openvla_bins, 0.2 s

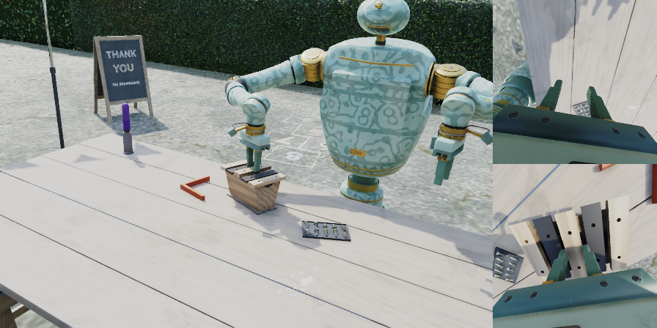R 24 7 1464, -4 93 38, -60 -33 73, 30. L 543 38 1180, -5 93 38, -66 26 -71, 48. Base. Camera 692, 4 -93 -38

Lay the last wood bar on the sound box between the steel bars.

127 130 129 128 128 128 0 128 128 128 128 128 128 110 128 128 128
